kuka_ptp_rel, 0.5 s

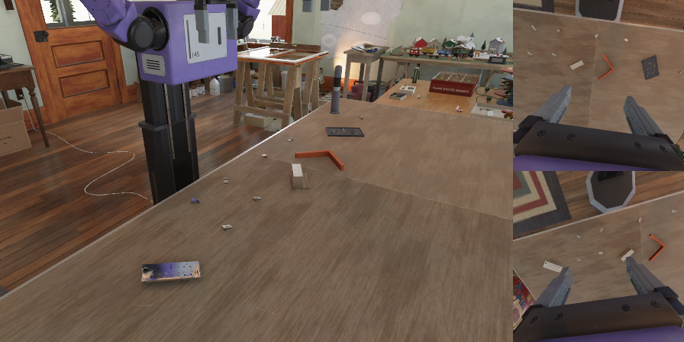R joints 168 49 42 120 -10 -107 85, 364 -208 431, 1 0 -100, 2 100 0, 94. L joints 153 10 44 76 9 -108 72, 487 80 493, 0 0 -100, 2 100 0, 94. Torso joints 775. Base. Camera 994 -921 524, -52 73 -45, 81 58 0

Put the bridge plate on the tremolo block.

R: PTP_REL {A1 -2.73, A2 -1.15, A3 3.68, A4 -0.61, A5 0.37, A6 -0.17, A7 0.91}
L: PTP_REL {A1 2.05, A2 2.52, A3 -1.33, A4 3.15, A5 -0.37, A6 0.89, A7 -0.15}
SET_base({forward 24.0, left -0.9, turn_left -4.03})
